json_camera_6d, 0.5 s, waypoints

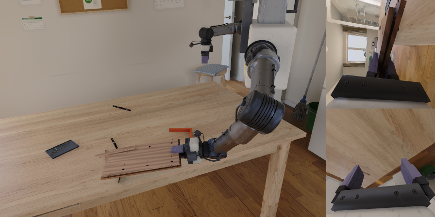R 286 -331 1714, 5 90 43, 25 -43 87, 94. L 48 181 1048, -97 12 23, 21 89 40, 15. Base. Camera 763, -4 -90 -43
{"right": {"position": [0.286, -0.331, 1.714], "rotation": [-0.967, -0.068, 0.245, 0.250, -0.427, 0.869], "gripper": 0.094}, "left": {"position": [0.048, 0.181, 1.048], "rotation": [0.154, -0.437, 0.886, 0.206, 0.891, 0.404], "gripper": 0.015}, "base": [0.000, 0.000, 0.000]}

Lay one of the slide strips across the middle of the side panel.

{"right": {"position": [0.286, -0.331, 1.714], "rotation": [-0.967, -0.069, 0.244, 0.250, -0.424, 0.870], "gripper": 0.094}, "left": {"position": [0.096, 0.193, 1.083], "rotation": [0.674, -0.346, 0.653, 0.137, 0.927, 0.350], "gripper": 0.001}, "base": [0.000, 0.000, 0.000]}
